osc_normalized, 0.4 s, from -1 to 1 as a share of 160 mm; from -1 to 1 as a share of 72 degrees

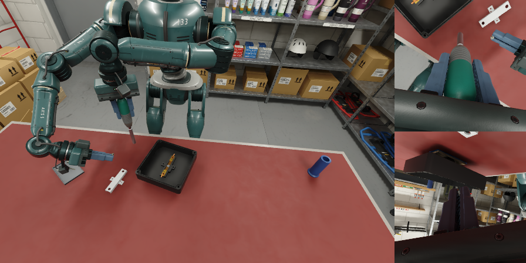R 512 -168 105, -26 84 -48, -78 -47 -40, 3. L 464 -81 291, 0 0 -100, 42 -91 0, 30. Base. Camera 900 166 677, -70 -2 -71, -7 100 5

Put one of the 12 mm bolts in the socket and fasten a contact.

[-0.043, 0.231, 0.075, 0.084, 0.318, -0.123, 1.00, 0.000, 0.000, 0.000, 0.000, 0.000, 0.000, 0.99, 0.000, 0.000, 0.000]
